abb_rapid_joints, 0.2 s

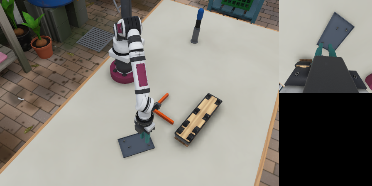R joints 48 46 87 -12 53 43, 314 -346 826, 3 -1 -100, -96 28 -3, 20. Camera 539 -804 1764, -31 55 -78, 87 49 1
MoveAbsJ [48.4,45.7,87.4,-12.4,52.9,42.7], vmax, fine, tool0;
g_MoveTo 20.0;

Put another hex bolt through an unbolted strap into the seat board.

MoveAbsJ [53.5,48.6,85.1,-14.1,53.7,45.1], vmax, fine, tool0;
